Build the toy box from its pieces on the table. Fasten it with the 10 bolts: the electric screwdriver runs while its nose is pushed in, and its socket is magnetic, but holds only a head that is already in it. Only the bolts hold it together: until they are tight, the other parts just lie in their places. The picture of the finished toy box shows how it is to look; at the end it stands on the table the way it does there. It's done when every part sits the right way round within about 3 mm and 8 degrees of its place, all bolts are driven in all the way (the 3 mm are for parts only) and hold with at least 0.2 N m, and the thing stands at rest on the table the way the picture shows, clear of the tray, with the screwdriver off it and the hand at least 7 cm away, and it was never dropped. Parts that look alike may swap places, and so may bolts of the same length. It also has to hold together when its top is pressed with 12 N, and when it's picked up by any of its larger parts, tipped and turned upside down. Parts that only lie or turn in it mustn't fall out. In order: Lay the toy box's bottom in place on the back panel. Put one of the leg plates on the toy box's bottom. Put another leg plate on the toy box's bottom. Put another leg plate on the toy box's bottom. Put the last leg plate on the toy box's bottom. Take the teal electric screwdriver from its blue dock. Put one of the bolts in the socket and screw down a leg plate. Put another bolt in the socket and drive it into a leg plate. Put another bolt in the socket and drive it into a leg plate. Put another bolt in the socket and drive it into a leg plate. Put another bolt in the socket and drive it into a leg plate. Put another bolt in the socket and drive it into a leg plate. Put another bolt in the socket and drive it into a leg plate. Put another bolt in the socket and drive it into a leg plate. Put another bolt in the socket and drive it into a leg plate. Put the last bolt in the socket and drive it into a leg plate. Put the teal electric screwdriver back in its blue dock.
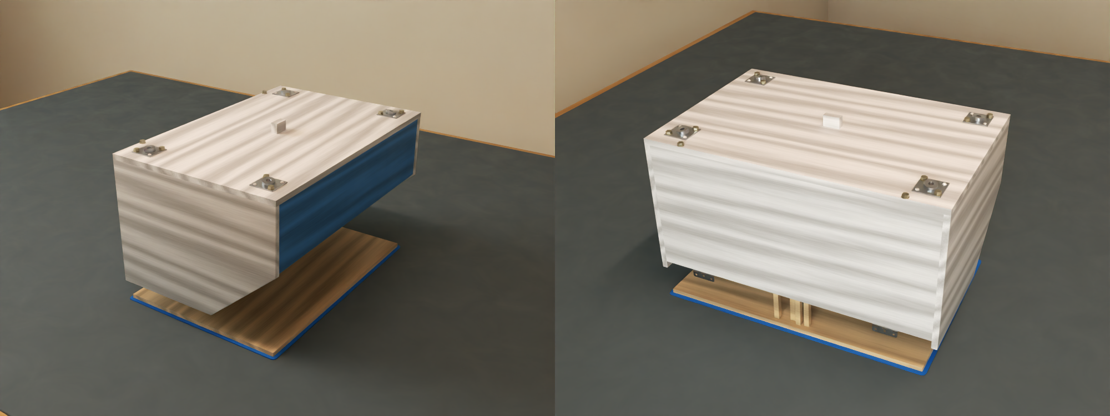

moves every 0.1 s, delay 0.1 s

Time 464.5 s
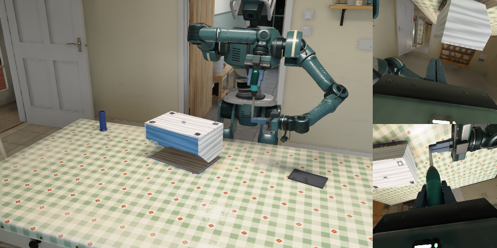C520 R573584607479590462587500451034e514534652 L574625610411508544455498411001e681602634

L500500500500482501500
L500500500500483501500
L499500500500483500500
L499500500500483500500
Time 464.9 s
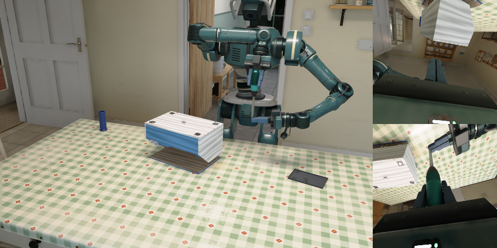C520 R574584607479590462587500451034e514534652 L574625610402507520480498402001e689602642

L500500500500483500500
L500500500500483500500
L500500500500482500500
L500500500500485500500
